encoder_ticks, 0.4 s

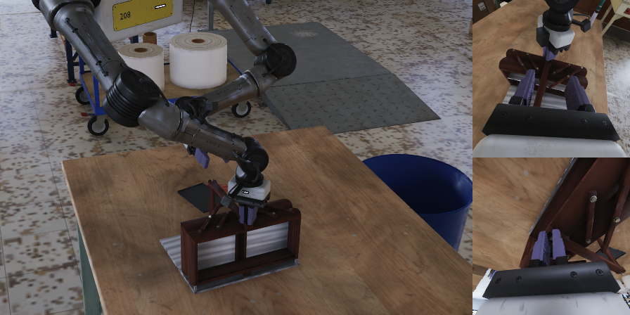R joints 64 13 -108 66 74 -60 -50, 529 -60 184, 0 0 -100, -93 -37 0, 9. L joints 41 21 -107 111 -36 -83 -82, 372 -15 277, 90 -26 -36, -28 -96 0, 54. Torso joints 600. Base. Camera 1549 -1258 1174, -59 66 -46, 74 67 2
2781,2197,824,2803,2890,1369,1481,9,2513,2290,830,3314,1638,1102,1112,54,600,0,0,2048

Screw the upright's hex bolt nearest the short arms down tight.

2808,2188,772,2804,2931,1400,861,10,2514,2290,831,3315,1639,1101,1111,54,599,0,0,2048
